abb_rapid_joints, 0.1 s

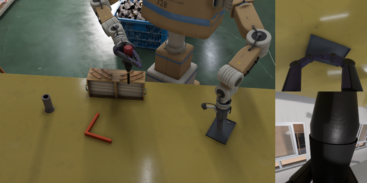R joints 73 10 -80 73 4 -11 -19, 613 102 1118, 64 77 1, -77 64 2, 0, tips 0 24 142, 0 30 157. L joints 81 44 -96 61 -78 -4 130, 427 455 803, -5 7 -100, -92 -40 2, 0, tips 0 8 129, 0 -6 130. Torso joints 495. Base. Camera 1282 576 1781, -60 -39 -70, -56 83 1
T_ROB_R: MoveAbsJ [73.0,10.0,-80.2,73.0,3.6,-10.6,-18.6], vmax, fine, tool0;
T_ROB_R: g_MoveTo 0.0;
T_ROB_R: Set_thumb [0.0,24.3,142.4];
T_ROB_R: Set_index [0.0,30.5,157.3];
T_ROB_L: MoveAbsJ [80.5,44.4,-95.7,60.9,-78.3,-3.7,130.5], vmax, fine, tool0;
T_ROB_L: g_MoveTo 0.0;
T_ROB_L: Set_thumb [0.0,8.0,129.4];
T_ROB_L: Set_index [0.0,-5.9,130.2];
Set_torso [495.1];
Set_base [0.0,0.0,0.0];

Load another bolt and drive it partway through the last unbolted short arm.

T_ROB_R: MoveAbsJ [72.9,9.9,-80.3,72.9,3.3,-10.7,-18.5], vmax, fine, tool0;
T_ROB_R: Set_thumb [15.0,57.3,108.4];
T_ROB_R: Set_index [-14.0,-31.5,134.3];
T_ROB_L: MoveAbsJ [85.8,41.8,-105.6,64.5,-74.8,1.7,120.2], vmax, fine, tool0;
T_ROB_L: g_MoveTo 0.4;
T_ROB_L: Set_thumb [0.0,6.5,128.6];
T_ROB_L: Set_index [0.0,-3.4,128.9];
Set_torso [498.6];
Set_base [0.0,0.1,0.0];
